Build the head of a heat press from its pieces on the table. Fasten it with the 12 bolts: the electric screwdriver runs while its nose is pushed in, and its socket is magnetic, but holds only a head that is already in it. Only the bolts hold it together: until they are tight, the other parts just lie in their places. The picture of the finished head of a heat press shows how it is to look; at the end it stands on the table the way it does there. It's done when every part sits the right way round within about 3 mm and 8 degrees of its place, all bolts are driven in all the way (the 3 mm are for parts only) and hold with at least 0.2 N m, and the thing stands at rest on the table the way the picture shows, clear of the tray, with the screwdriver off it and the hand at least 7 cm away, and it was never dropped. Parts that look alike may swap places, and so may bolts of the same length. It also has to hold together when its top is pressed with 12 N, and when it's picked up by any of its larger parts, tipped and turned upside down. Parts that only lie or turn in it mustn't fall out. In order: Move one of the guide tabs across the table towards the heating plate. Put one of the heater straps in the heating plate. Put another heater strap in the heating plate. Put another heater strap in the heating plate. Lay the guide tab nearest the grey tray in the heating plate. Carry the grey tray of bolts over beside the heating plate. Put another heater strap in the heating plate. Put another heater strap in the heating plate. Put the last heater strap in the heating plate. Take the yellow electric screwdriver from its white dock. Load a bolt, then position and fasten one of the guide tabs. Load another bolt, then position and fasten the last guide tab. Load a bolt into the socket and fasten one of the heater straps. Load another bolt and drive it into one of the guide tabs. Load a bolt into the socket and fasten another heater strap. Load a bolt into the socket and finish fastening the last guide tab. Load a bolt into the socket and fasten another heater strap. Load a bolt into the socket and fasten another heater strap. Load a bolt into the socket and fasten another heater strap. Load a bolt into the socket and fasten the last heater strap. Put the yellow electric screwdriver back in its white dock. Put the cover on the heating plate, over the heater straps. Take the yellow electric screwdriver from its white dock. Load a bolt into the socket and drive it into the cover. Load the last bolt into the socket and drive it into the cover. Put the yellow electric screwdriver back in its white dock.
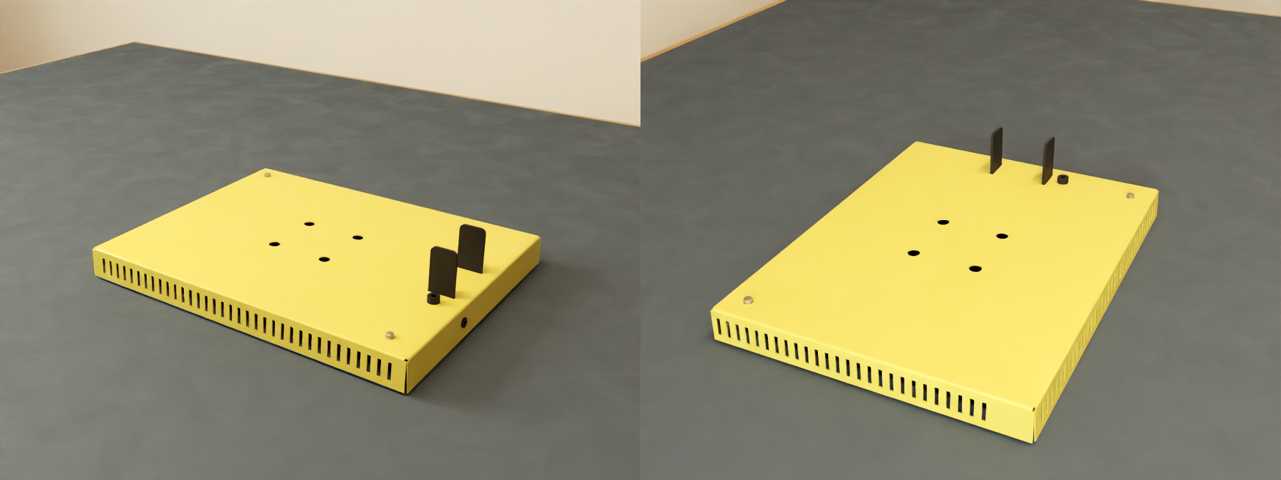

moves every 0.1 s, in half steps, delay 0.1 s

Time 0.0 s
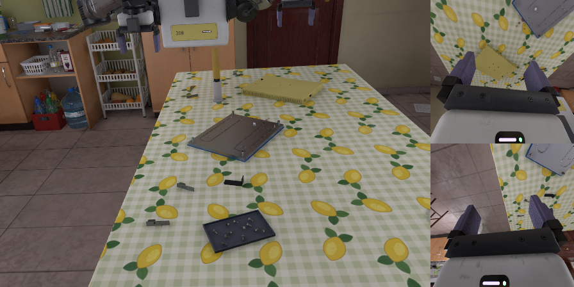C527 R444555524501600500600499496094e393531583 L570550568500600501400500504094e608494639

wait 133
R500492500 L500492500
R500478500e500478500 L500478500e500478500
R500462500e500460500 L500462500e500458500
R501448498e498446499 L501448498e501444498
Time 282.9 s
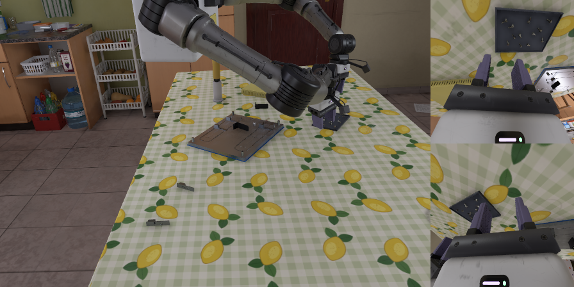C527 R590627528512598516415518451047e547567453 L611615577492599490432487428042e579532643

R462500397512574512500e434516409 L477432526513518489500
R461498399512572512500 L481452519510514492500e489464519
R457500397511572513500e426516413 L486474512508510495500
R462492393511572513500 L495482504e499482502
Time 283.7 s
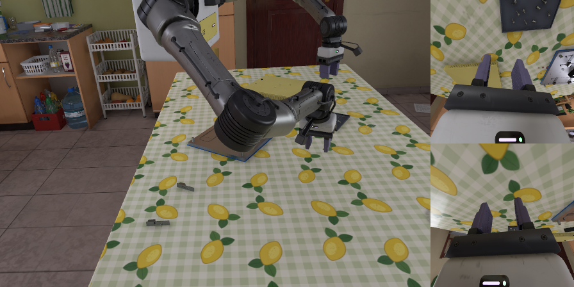C527 R573625484513597520415501553044e516569417 L607600582499600500422499437042e575521650

R458508395512570514500e413486443
R460500392512570514500 Le501494498
R458502392512572514500
R461494395512572514500
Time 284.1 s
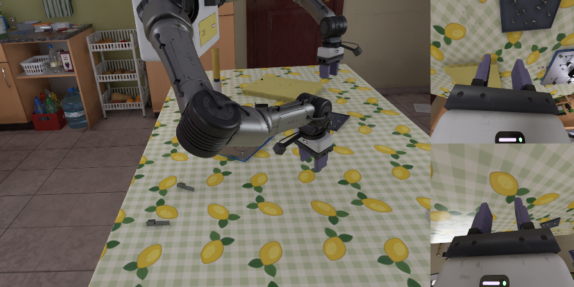C527 R565626462514596522453487587044e498564405 L607601582499600500422499437042e576521650

R461498395514570515500
R461496395514570515500
R460498392514572515500
R461498395514572515500
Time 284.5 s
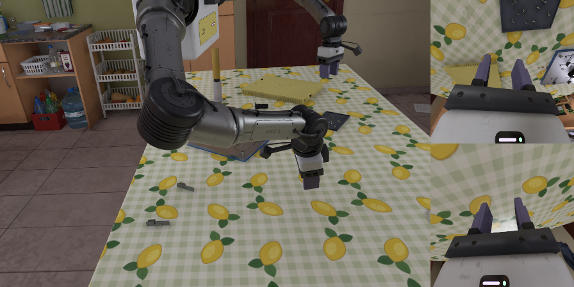C527 R557625440516596524504475597044e482555397 L607601582499600500422499437042e576521650

R461498395513570517500
R461496395513570517500
R464494394514570515500
R463496396514570515500
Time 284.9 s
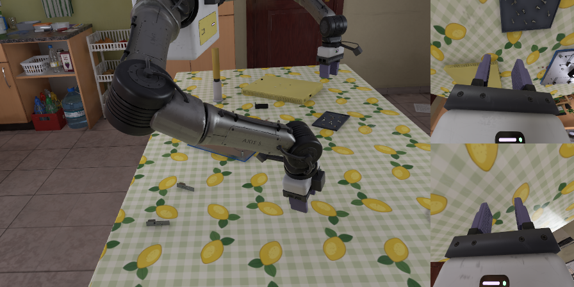C527 R549624418517595525554470578044e471545393 L607601582499600500422499437042e576521650

R461496395513570517500
R460498396515570518500
R458500395515570518500
R458500395515570518500
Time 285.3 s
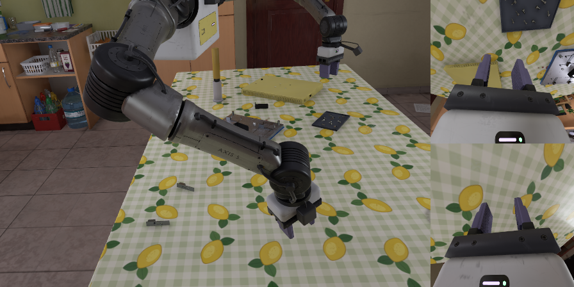C527 R541624396518595527589473537044e464538392 L607601582499600500422499437042e576521650

R462500397515568518500
R463498398515568518500
R461498399514568520500
R461500406512564519500
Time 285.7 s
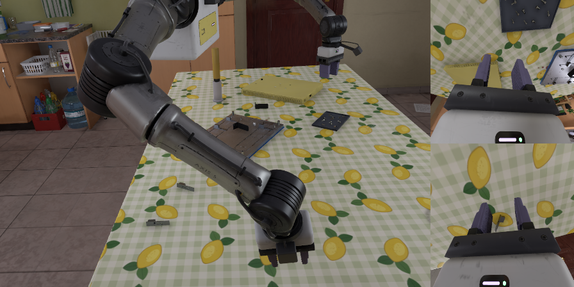C527 R534623375519594528598484487044e462536391 L607601582499600500422499437042e576521650

R465504418511556516500
R474514435509544512500
R483524455506532509500
R490528473504520505500
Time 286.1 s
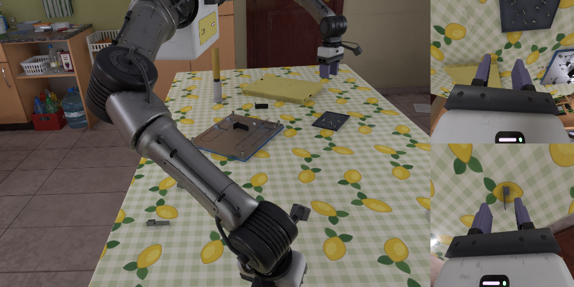C527 R527624359519594528588496453044e464539392 L607601582499600500422499437042e576521650

R496524488
R500514496
hold
hold
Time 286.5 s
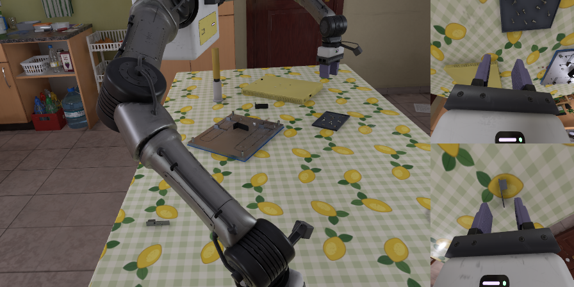C527 R526629356520594528584499445044e467544393 L607601582499600500422499437042e576521650

hold
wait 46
R500508500500500500471
R497518501
R497528501
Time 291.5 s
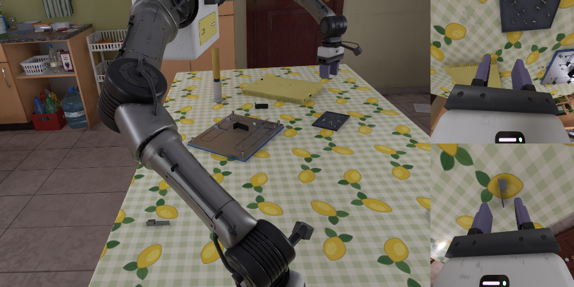C527 R526629355520594528584499445044e467544393 L607601582499600500422499437042e576521650

R499532502
R500528500
R500520500
hold
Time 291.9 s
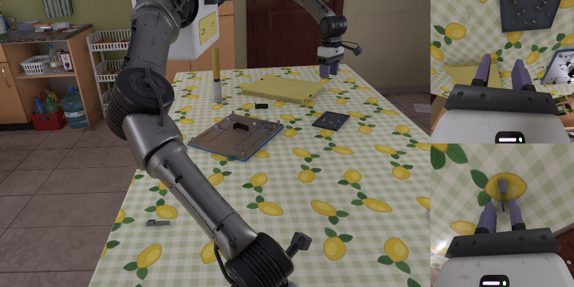C527 R526635356520594528584499446027e470549394 L607601582499600500422499437042e576521650

R500504500
hold
R500500500500500500485
hold
hold
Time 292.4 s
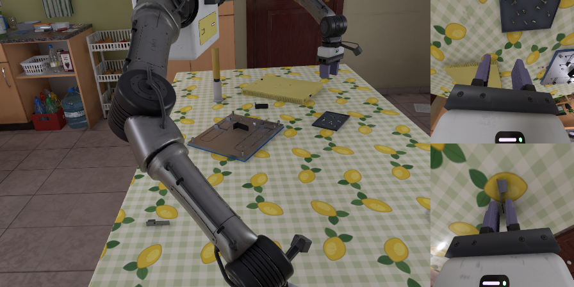C527 R526637356520594528584499445015e470550395 L607601582499600500422499437042e576521650

hold
hold
hold
hold
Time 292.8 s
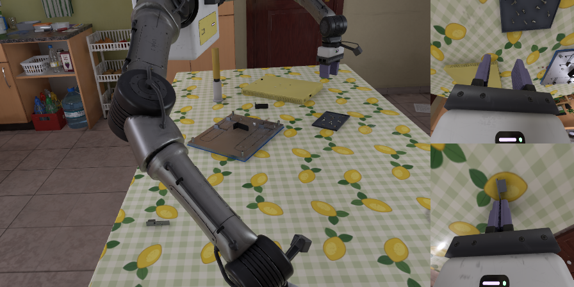C527 R526637356520594528584499445002e470550395 L607601582499600500422499437042e576521650

hold
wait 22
R501496498 L498500496
R501490498 L494498487498498499479
R500476500 L486496473496496495500
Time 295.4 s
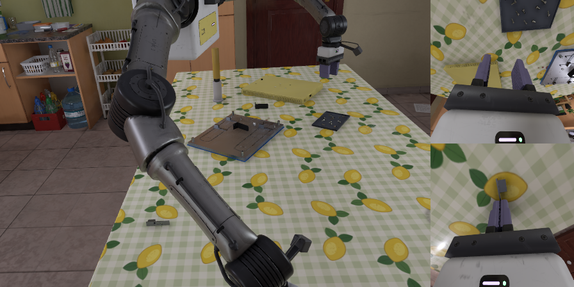C527 R526637356520594528584499445001e470550394 L607601582499600500422499437042e576521649

R499462502500498500500 L478494456492492493500
R503458514501492498500 L466492437489488491500
R512464531503484495500 L454488421486486489500
R520472552505474491500 L450486413484484488500e522504464
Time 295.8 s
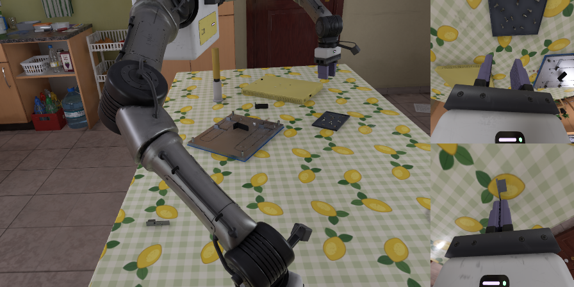C527 R526630357519594529585499447001e467545393 L602600573504600495426500433032e577521647

R528478570506464487500e487478494 L448486412484484488500
R535478589508456484500 L447486410483484490500
R542472600508450479500 L447484402481484489500
R542476608509448477500 L445488401481484489500
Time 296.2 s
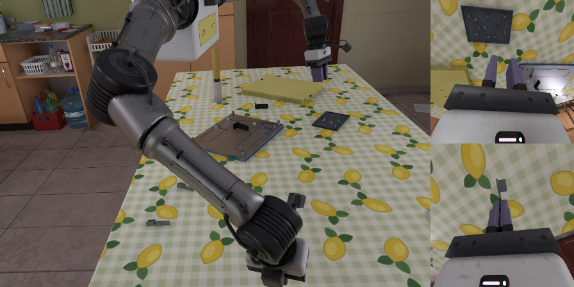C527 R531624371519591537595492469001e464539392 L591597555514598485434498425021e582522638

R538474607508448475500 L444486403480484490500
R537474609509448473500 L445486406480484490500
R539474610510450471500 L446486404478484489500
R543474610509450470500 L446486404478484489500e515536409
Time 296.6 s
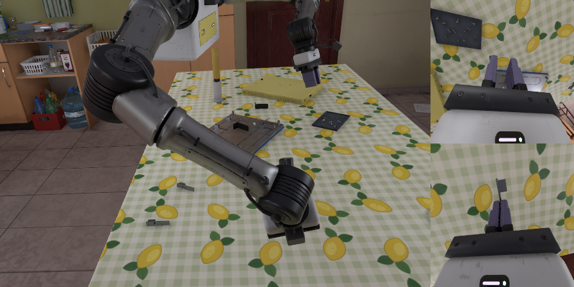C527 R538620390519586547598478500001e463538392 L581594537523594475442493419021e587529623

R544476609510452468500 L446486407479484492500
R544476609509454466500 L449486411479486492500
R542474608509454466500 L451488414479486492500e498538407
R541472606510456464500 L459494421481488493500
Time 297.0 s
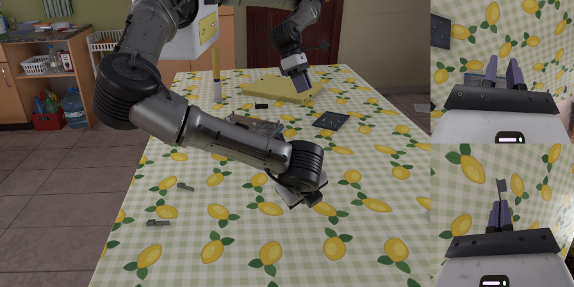C527 R547614413518579559585457531001e466543392 L570591517532588465451484415021e589537603

R539472605511456462500 L471502431484490495500
R536474606509458461500 L485512447489494495500
R535474608509460461500e536538515 L498518461493496496500e491518464
R538472607510462460500 L505520477
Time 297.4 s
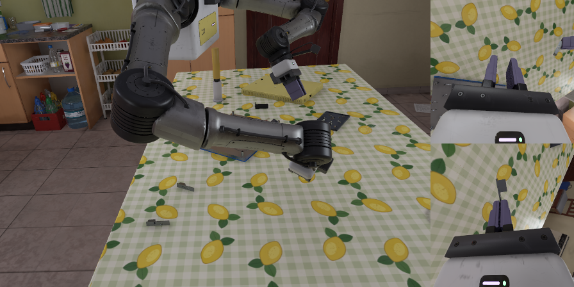C527 R556608438517569571552433553001e472551395 L562591500540581457457475413021e588545588

R541472606511462458500 L507514485
R541472606511464455500 L506508494
R541472606511464455500
R538472603511466455500
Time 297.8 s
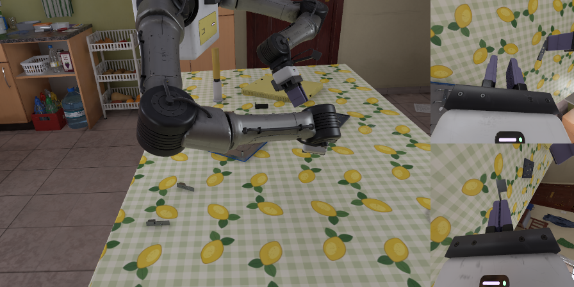C527 R564602461515558580514419556001e480561399 L563594496541580456457474413021e587546585

R536470599511470455500
R532474590509474459500e548540536
R526480577509478466500
R520488556507484474500 L500500500
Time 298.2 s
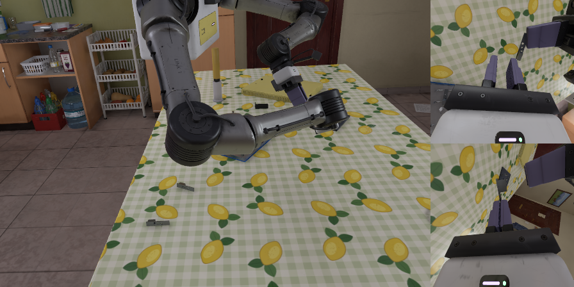C527 R571596481513548587475417549001e491571407 L563594497541580456457474413021e587546585

R513492536504492481500
R506496518503496490500
R501498505
hold
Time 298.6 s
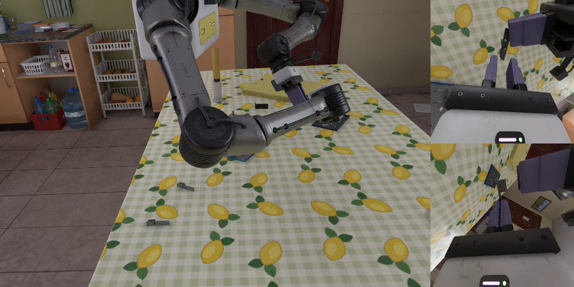C527 R574595490513542590459420544001e496575412 L563594497541580456457474413021e587546586

hold
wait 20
L501502498
L504506498
L506512494
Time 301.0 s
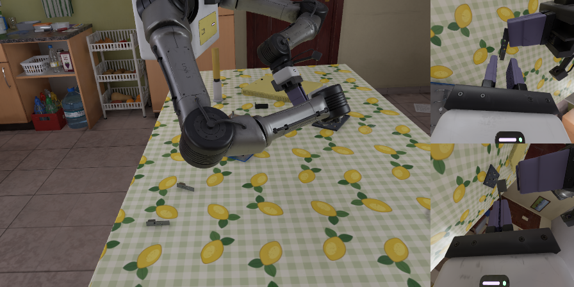C527 R574595490512542590459420543001e496576412 L563595496541580456457474413021e587546586

L510516492
L511518490
L511518490
L508516491
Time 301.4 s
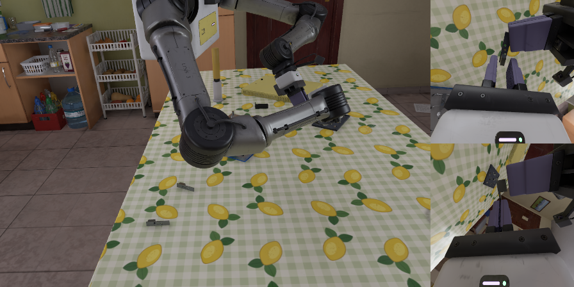C527 R574595490512542590459420543001e496576412 L565598495541580456457474413021e586548585

L504510493
L504506498
hold
hold
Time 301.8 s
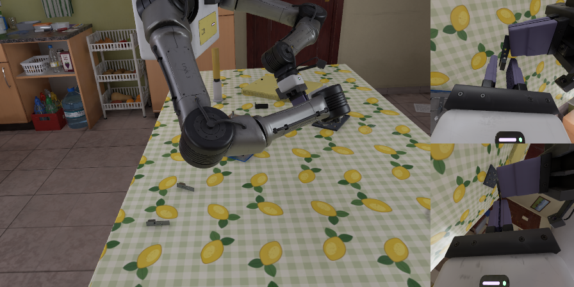C527 R574595490512542590459420543001e496575412 L566600493541580456457474413021e586549584

L498500499500500500479
hold
hold
hold
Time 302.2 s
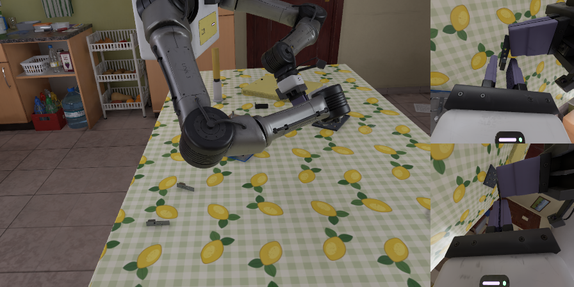C527 R574595490512542590459420543001e496576412 L566600493541580456457474413020e585549584

hold
hold
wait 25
R500500500500500500514
R501500498500500500511
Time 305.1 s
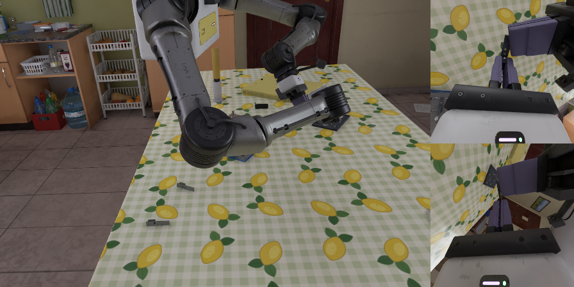C527 R574595490512542590459420543001e496575412 L566600493541580456457474413007e585549584

hold
hold
R499498497
R500496493 L502500501
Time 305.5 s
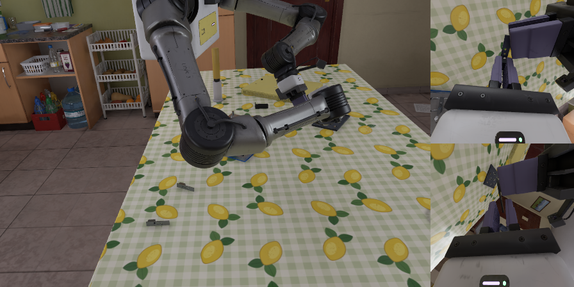C527 R574595490512542590459420543015e496575412 L566600493541580456457474413007e585549584

R497490482 L502502504
R496484467 L502504508
R494482459497500501500 L498506511
R494484456492500498500 L496506514501500503500e502496508
